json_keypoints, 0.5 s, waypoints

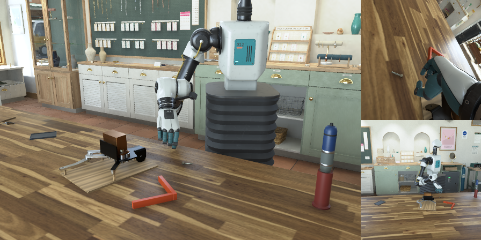R 407 -282 73, -5 -5 -100, 97 24 -6, 9, tips 17 28 106, 18 61 107, 6 43 74, -10 40 66, -22 39 59. Base. Camera 1469 -175 474, -96 -7 -27, -7 100 0
{"arm": {"points": [412.9, -276.1, 193.2, 392.8, -285.5, 74.3, 421.1, -278.4, 72.6], "thumb": [17.3, 27.8, 106.4], "index": [18.2, 60.7, 107.2], "middle": [6.3, 43.4, 73.6], "ring": [-9.8, 40.1, 65.8], "little": [-21.5, 38.9, 59.3]}, "base": [0.0, 0.0, 0.000]}

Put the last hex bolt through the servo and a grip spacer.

{"arm": {"points": [406.1, -268.2, 179.7, 389.5, -261.5, 60.4, 413.6, -251.9, 60.3], "thumb": [17.4, 30.0, 105.8], "index": [19.2, 57.0, 106.0], "middle": [6.4, 43.4, 68.2], "ring": [-9.8, 40.1, 60.6], "little": [-20.4, 40.0, 55.0]}, "base": [0.0, 0.1, 0.000]}
